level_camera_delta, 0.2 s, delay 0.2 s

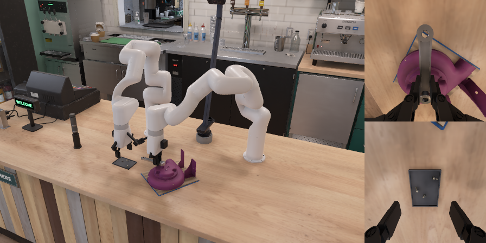R -312 884 1422, 0 100 0, -48 0 -87, 89. L -122 854 1299, 1 100 -2, 47 2 88, 17. Camera 962, 0 44 90, 100 0 0

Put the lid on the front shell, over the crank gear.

R500500500500500500500 L501500498502500501483
